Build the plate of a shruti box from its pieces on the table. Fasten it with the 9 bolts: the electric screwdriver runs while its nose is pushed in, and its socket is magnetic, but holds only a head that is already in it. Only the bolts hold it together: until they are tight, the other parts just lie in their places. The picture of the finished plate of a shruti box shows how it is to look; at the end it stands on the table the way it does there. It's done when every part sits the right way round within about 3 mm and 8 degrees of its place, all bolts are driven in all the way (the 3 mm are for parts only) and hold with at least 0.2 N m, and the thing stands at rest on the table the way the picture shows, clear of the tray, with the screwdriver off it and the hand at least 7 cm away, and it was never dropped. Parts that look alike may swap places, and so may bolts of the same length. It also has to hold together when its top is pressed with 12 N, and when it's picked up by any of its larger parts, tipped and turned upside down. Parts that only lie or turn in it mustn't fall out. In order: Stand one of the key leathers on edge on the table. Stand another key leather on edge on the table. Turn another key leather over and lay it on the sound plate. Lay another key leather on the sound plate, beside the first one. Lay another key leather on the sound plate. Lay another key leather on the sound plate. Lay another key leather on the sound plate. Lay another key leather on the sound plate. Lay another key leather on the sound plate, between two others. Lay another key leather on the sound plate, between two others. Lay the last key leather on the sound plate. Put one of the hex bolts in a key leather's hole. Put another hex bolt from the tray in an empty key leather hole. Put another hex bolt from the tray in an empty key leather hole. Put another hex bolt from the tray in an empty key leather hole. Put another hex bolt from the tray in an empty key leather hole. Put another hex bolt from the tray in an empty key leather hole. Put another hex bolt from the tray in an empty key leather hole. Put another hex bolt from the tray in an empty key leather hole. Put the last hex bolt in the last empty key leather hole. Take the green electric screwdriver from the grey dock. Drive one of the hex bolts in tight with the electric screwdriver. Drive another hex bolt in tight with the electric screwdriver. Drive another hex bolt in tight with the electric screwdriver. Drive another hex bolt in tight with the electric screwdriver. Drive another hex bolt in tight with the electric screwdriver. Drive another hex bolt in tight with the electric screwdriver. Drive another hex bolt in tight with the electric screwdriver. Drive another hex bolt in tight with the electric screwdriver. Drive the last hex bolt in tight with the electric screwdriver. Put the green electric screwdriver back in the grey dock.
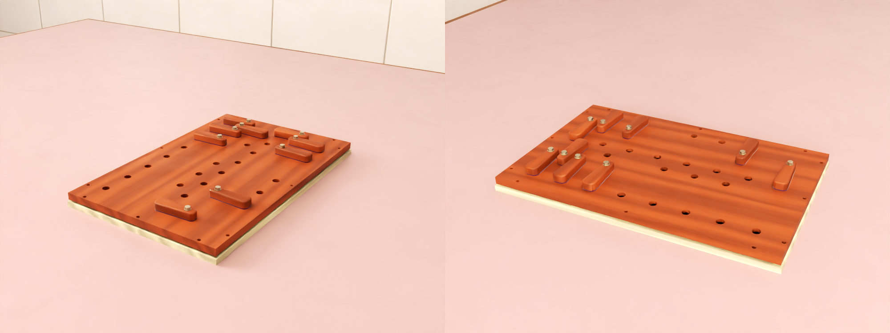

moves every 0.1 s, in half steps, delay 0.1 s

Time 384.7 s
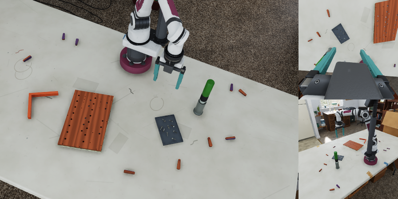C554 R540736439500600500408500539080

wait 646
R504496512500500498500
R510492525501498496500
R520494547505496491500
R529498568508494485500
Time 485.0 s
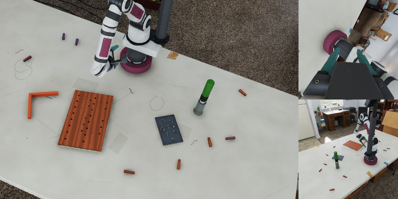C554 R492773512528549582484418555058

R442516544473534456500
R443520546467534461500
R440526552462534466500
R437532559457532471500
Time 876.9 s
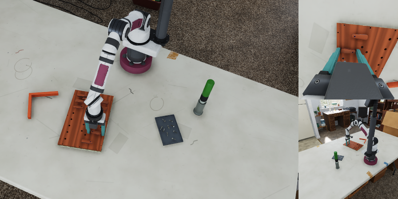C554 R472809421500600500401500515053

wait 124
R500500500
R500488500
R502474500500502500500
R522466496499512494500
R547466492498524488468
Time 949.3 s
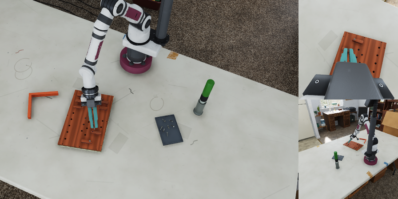C554 R470799422511583445401507491006

R496512501498500502500
hold
hold
hold
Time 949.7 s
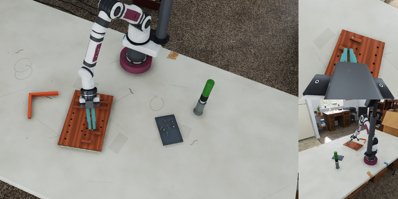C554 R468802422510582444401505490006

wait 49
R502502500500498500500
R502506498498496502500
R500508498
R500506500
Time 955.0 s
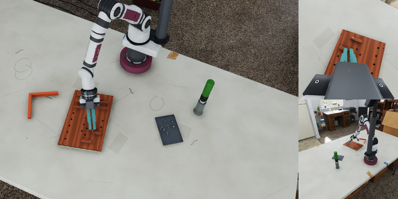C554 R468802422510582444401504488006

R500504500
hold
R500502500
hold
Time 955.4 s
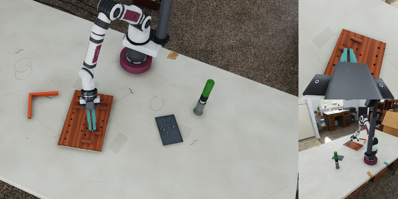C554 R468803422510582443401504488006

R500502500
hold
R500502500
R500504500
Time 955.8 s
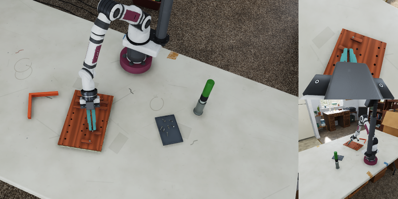C554 R468803422510582443401504488006

hold
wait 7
R500502500
R500504498
R500506498
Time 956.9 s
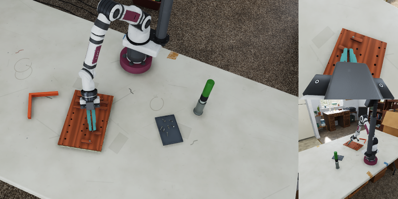C554 R468804422510582443401504488006

R500506500
R500506500
hold
R500502500
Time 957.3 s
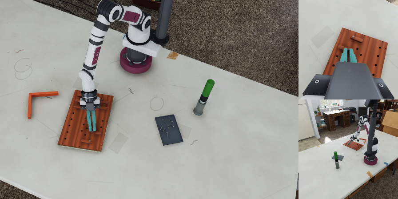C554 R468805421510582443401504488006

hold
R500502500500500500514
R500502500500500500504
hold
hold
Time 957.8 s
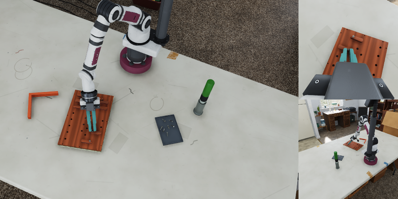C554 R468806422510582443401504488010

hold
hold
hold
hold
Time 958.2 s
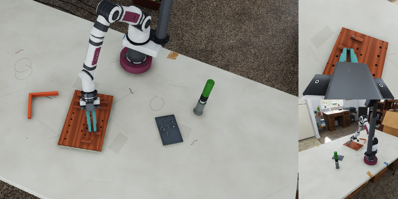C554 R468806421510582443401504488010

hold
hold
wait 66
R500498500
R500488500
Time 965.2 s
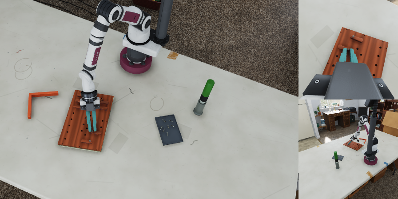C554 R468806421510582443401504488010

R504474499
R523468502498494490500
R547468504497488480500
R575476510503480467500
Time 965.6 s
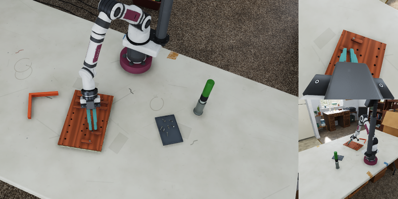C554 R470801421512581443401506487010

R595486513511470456510
R606496517521462454500
R606500519530458459500
R603502522538454472500
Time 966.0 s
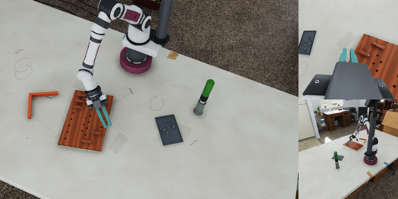C554 R488798424543577454410532470017

R595504523544450483500
R589506522546452497500
R583506523546452509500
R579506522544456519500
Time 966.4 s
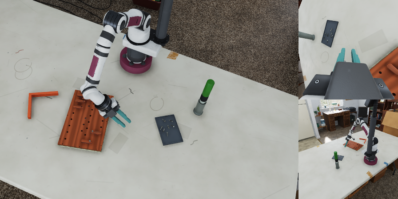C554 R509799428562579496428554457020

R574506520541458528500
R571506523536462535500
R569506523533464541500
R566506522528468548500
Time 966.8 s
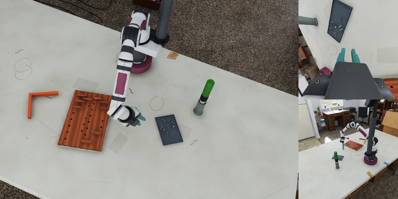C554 R524800433540584537431554452020

R564506522521472553500
R562508522515476556500
R562512520510480559500
R558516519501484559500
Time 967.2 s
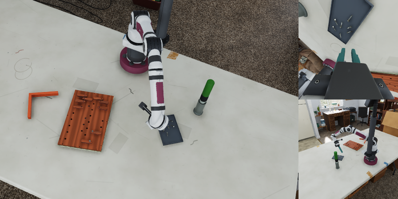C554 R538801438498583555424535444020

R552520518495486556500
R539524514495490541500
R524524510496494525500
R511518504498498512500
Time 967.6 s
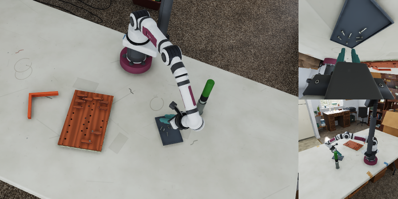C554 R548804441463577552423506437020

hold
hold
hold
hold
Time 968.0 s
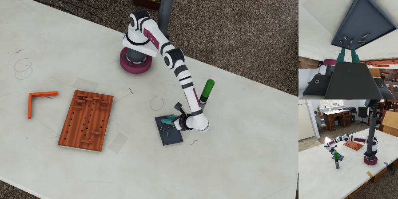C554 R550807442456574551423498436020

hold
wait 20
R500500500500500500490
R500502500
R500504500
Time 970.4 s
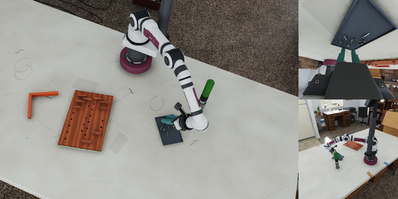C554 R550807442456574551423499436013

R500508500
R500510500500498500500
R500512500
R502510500
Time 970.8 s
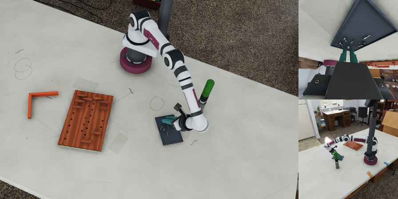C554 R549809442456574551424499435010

R502508500
R500506500
R500506500
hold
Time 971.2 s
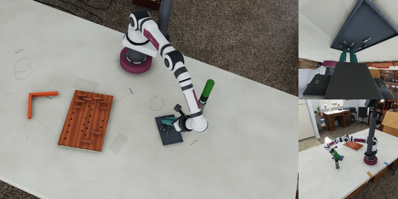C554 R550810442455574551424499435010

hold
hold
R500502500500500500490
hold
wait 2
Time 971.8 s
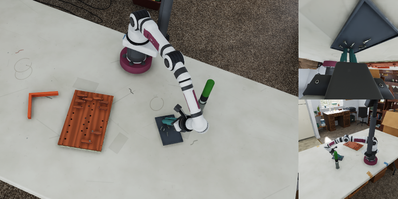C554 R550811442456574551424499435006

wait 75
R498494500
R496480501498502500500
R486472500493512505500
R470470503486526514500
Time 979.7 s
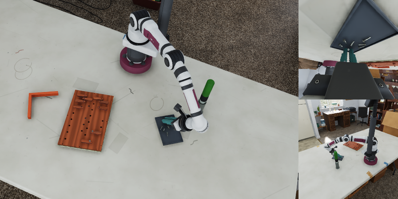C554 R549809442456574550424498435006

R456474505481540521500
R446478507478550526500
R440482508478554528500
R438486506478554528500
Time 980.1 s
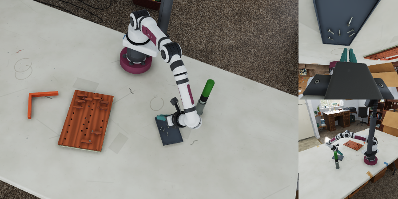C554 R541804443460575552411481459006

R440490508478554528500
R441492510479554530500
R441492512479556532500
R441492512481556532500
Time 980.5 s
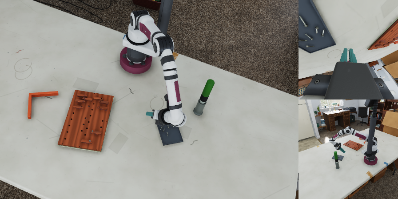C554 R528801445466577554409459500006

R441492512483556531500
R441492512483556531500
R441494512483556531500
R441494512485554531500
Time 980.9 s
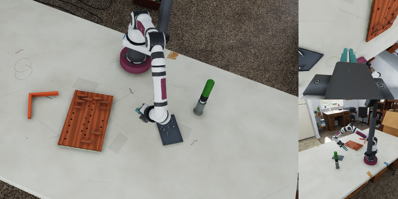C554 R517799447471577556425445537006

R441494514487554531500
R442494516487554533500
R442494516487556533500
R442494516487556533500
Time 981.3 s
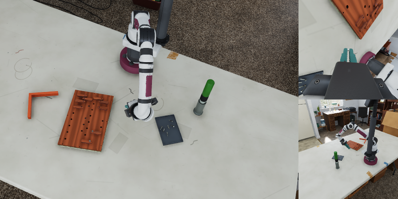C554 R504798451478578558465438570006

R442496518489556532500
R444496517491554534500
R444494519493554534500
R444494519493556534500
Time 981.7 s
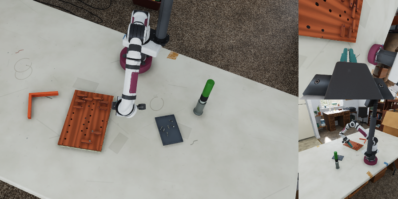C554 R492797455484579560512441580006

R444496519493556534500
R445498521496554535500
R445498523496554535500
R447496523496554535500
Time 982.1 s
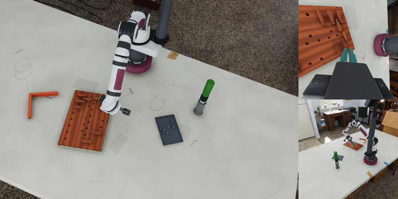C554 R481796459490578562556453568006

R447496523498554535500
R447500523500554536500
R447502523500554536500
R447502523500554536500
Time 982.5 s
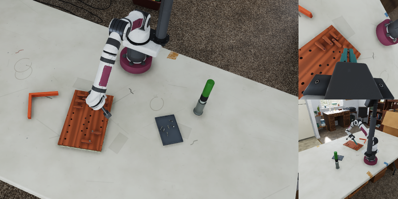C554 R470796464496578563588473539006

R449506523502552534500
R453512522503548532500
R464518516502536526500
R477522510501522516500
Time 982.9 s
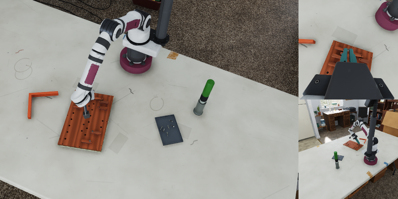C554 R460797468501577564600496502006

R491520506501510508500
hold
R500504500
R500500498498500500500
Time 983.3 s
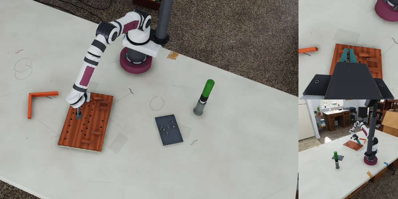C554 R457801470502576565600504491006

hold
hold
hold
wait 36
R500504502
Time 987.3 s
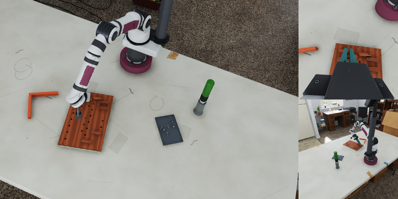C554 R457801470502577564600504491006

R500508502500498498500
R500508500
R500506500
R500504500
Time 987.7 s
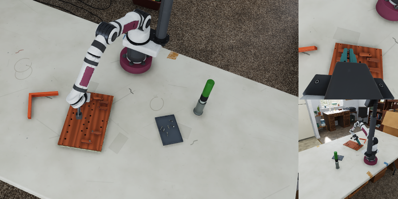C554 R457803470502577564600504492006

hold
R500502500
hold
R500502500
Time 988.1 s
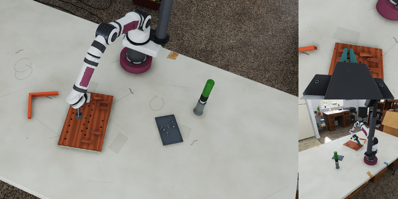C554 R457803470502577564600504492006

R500502500
R500504500
R500506500
hold
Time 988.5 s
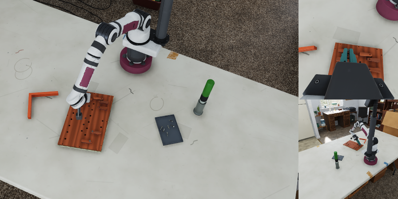C554 R457803470502576565600504492006

hold
hold
hold
hold
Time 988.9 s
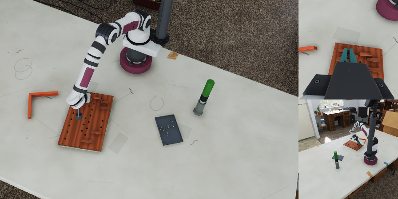C554 R457803470502576565600504492006

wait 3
R500504500
R500502498
R500500498
hold
hold
R502500498
hold
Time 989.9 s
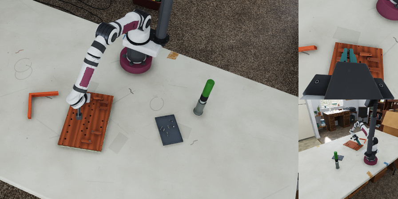C554 R457803470502577564600504492006

R502502500
R500502502
R501500504
hold
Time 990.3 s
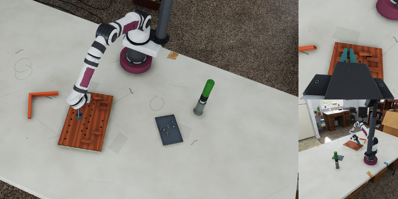C554 R457803469502577564600504492006

R498500500
hold
R498500498
hold
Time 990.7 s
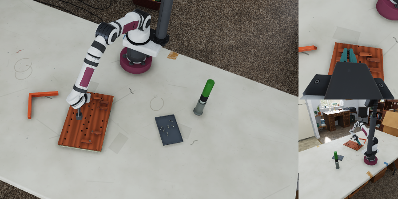C554 R457803470502577564600503492006

R500502498
R502502500
R502502500
R500502500
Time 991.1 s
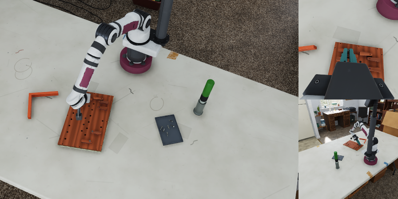C554 R457804469502577564600504492006

hold
hold
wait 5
R500502502
R500504502
